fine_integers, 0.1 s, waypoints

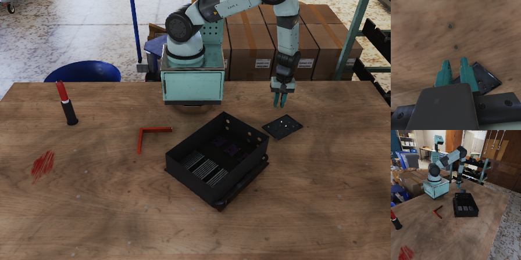R 77 376 45, 5 0 -100, 8 100 0, 18. Camera 1176 1 897, -74 1 -67, 1 100 0
7727,37554,4469,1307,30877,-27,1808

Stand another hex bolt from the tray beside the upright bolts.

8718,37459,4482,1429,29860,-180,2208
